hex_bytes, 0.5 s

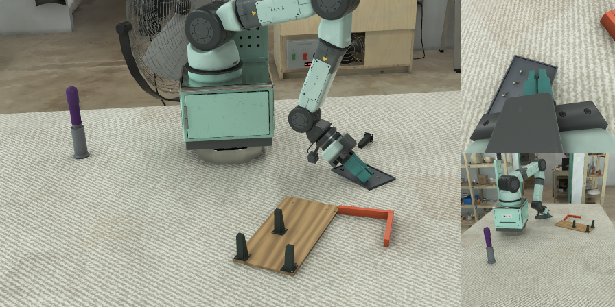R 320 819 1585, 68 63 -37, -47 -1 -88, 7. Camera 840, -2 42 91, 100 4 0

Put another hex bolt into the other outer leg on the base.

8E58C772B7C878A83DEB6
